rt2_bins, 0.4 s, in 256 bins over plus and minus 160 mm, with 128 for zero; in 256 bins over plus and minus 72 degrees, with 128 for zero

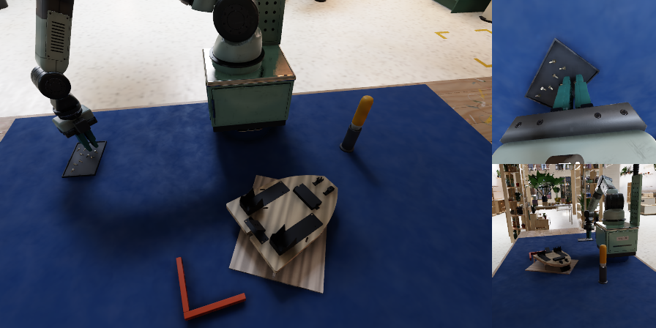R 69 -518 30, 4 4 -100, -68 74 0, 11. Camera 740 -129 633, -65 12 -75, 16 99 2

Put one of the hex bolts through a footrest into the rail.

0 128 129 119 128 128 128 226
